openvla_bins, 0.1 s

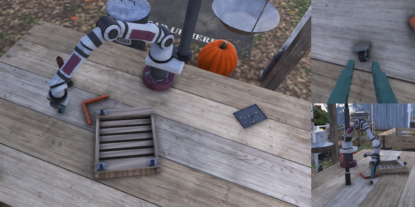R -445 23 1076, -33 39 86, 89 45 14, 30. Camera 986, 7 -56 -83

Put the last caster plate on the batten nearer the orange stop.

128 128 126 123 136 152 96
